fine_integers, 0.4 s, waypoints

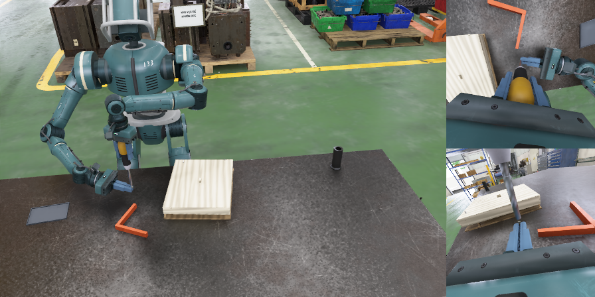R 466 -38 63, 27 94 -21, 96 -28 0, 2. L 472 -27 226, 1 -1 -100, -42 -91 0, 36. Base. Camera 1708 289 1035, -84 4 -55, 7 100 -4
46581,-3824,6252,-15921,-11978,-12858,176,47163,-2675,22586,30634,-6657,182,3579,0,0,0

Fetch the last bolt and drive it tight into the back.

46513,-3999,6497,-14623,-11067,-13867,0,46994,-2915,23188,30628,-6663,176,16,-1,-1,0
